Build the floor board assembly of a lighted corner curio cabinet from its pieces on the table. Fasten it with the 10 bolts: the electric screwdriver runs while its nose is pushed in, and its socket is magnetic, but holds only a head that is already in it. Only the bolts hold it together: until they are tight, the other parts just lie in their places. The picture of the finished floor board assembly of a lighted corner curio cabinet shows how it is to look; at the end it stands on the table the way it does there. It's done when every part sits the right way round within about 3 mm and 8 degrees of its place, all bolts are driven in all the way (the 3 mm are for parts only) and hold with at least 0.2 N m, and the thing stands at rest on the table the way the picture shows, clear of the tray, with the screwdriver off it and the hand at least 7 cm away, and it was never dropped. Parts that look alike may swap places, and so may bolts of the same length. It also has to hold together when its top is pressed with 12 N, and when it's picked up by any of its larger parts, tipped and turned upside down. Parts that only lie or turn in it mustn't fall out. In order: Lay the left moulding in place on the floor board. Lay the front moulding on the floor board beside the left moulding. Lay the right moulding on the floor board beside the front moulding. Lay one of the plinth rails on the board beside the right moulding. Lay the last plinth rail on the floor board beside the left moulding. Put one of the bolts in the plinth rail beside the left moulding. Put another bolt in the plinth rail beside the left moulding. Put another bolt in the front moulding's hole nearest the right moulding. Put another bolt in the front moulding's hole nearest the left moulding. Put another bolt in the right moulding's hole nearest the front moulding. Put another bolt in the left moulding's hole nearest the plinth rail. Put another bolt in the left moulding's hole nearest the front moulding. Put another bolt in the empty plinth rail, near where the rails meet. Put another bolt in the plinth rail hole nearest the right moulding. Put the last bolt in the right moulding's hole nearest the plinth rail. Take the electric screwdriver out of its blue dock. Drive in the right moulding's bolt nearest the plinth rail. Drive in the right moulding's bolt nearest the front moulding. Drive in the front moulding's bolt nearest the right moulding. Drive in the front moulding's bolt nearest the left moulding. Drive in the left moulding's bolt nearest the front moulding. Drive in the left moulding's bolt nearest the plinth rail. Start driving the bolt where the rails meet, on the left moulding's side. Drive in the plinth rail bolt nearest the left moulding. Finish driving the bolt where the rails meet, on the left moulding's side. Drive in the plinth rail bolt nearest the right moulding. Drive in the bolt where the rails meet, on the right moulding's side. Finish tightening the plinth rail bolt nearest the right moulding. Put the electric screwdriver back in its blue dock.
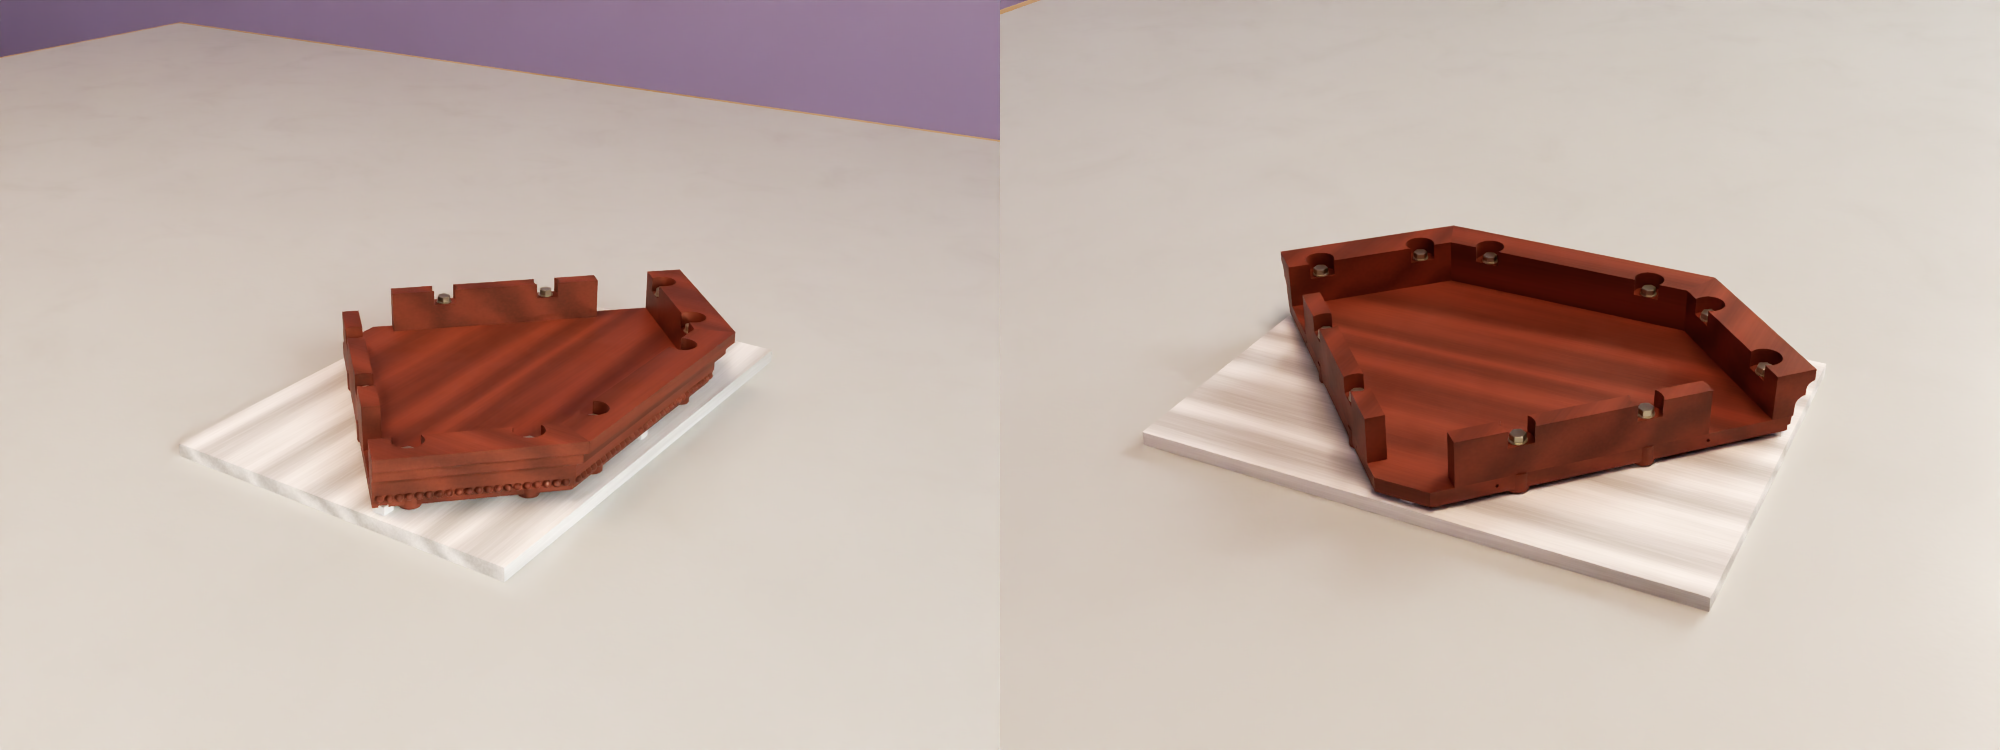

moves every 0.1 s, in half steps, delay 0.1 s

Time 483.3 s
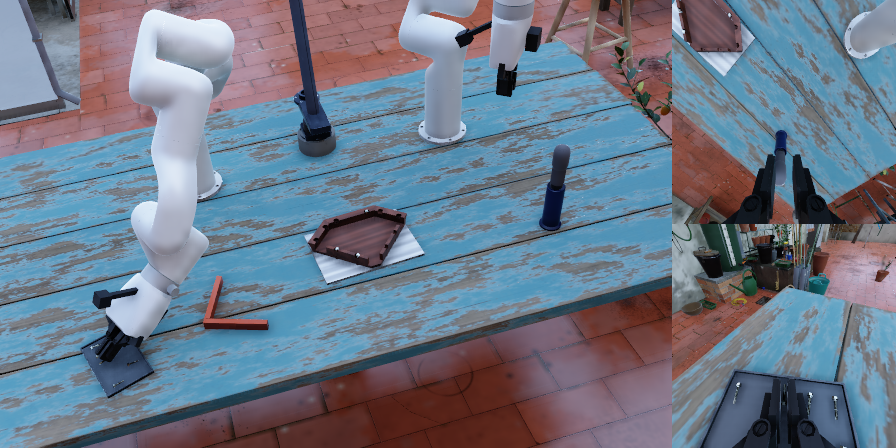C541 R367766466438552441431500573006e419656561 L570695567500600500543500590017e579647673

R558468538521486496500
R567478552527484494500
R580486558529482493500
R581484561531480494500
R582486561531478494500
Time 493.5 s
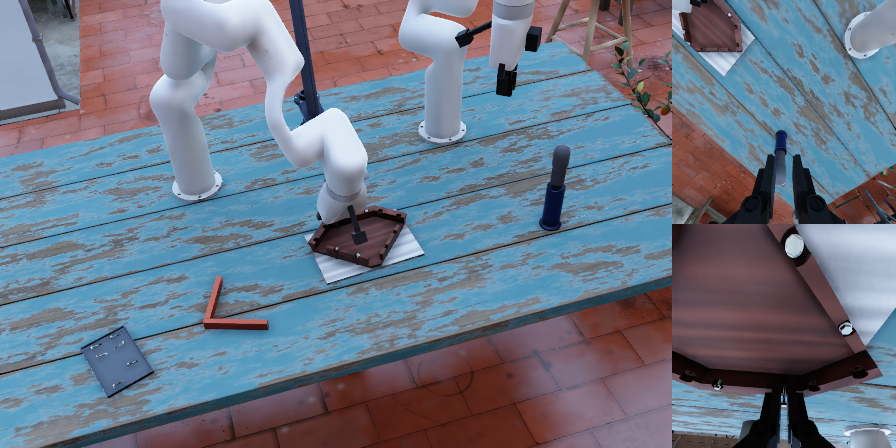C541 R480765551487591540408504460006e425646587 L570695567500600500543500590017e579647673

R499504502
R500506500
R500506500
hold
R501502498
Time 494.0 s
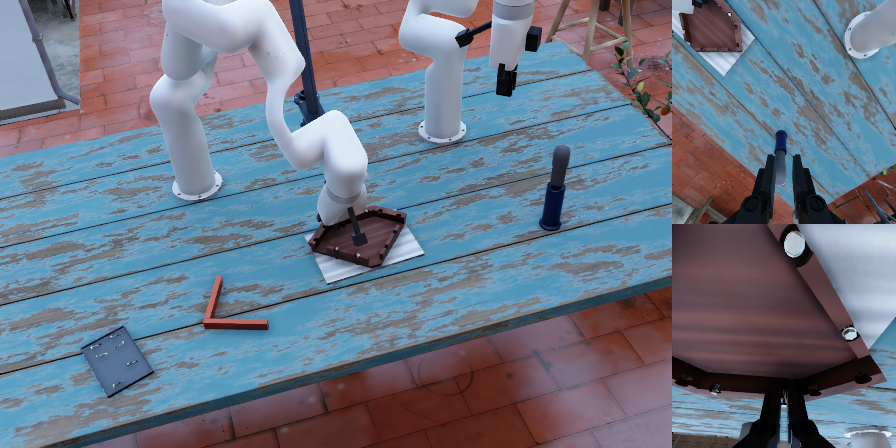C541 R480766551487591540408504460006e426647586 L570695567500600500543500590017e579647673

hold
hold
hold
hold
hold
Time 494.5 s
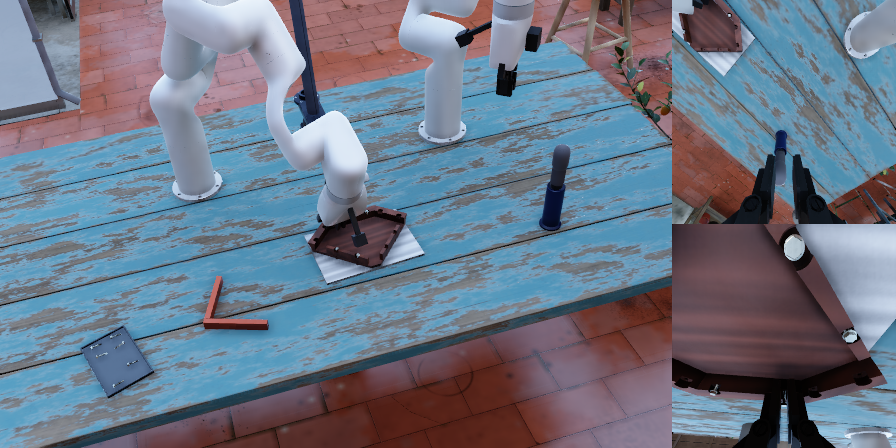C541 R480766551487591540408504460006e426647586 L570695567500600500543500590017e579647673

hold
hold
hold
hold
hold
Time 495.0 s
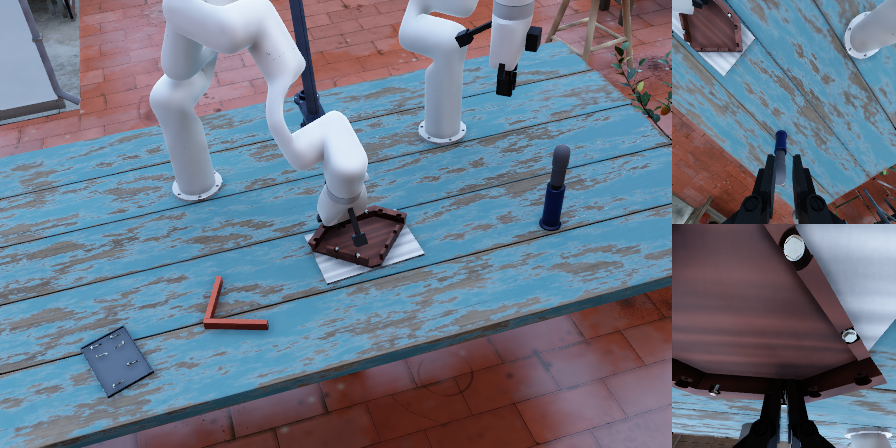C541 R480766551487591540408504460006e426647586 L570695567500600500543500590017e579647673

hold
hold
hold
hold
hold
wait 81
